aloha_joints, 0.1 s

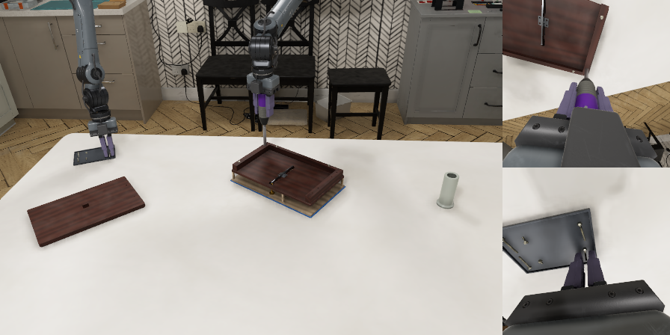R joints -37 31 -19 58 -5 -1 31, 6 -435 18, 22 2 -97, -8 100 0, 12. L joints -25 15 -37 105 17 -77 -25, 195 109 194, -1 0 -100, -74 -68 0, 35. Torso joints 745. Base. Camera 1465 -169 812, -83 15 -54, 20 98 -5
[-0.432, 0.253, -0.651, 1.835, 0.305, -1.342, -0.437, 0.37, -0.652, 0.544, -0.325, 1.020, -0.085, -0.020, 0.547, 0.12, 0.745, 0.000, 0.000, 0.000]

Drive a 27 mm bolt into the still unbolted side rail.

[-0.434, 0.250, -0.649, 1.822, 0.305, -1.321, -0.436, 0.27, -0.653, 0.546, -0.324, 1.022, -0.086, -0.021, 0.548, 0.12, 0.745, 0.000, 0.000, 0.000]
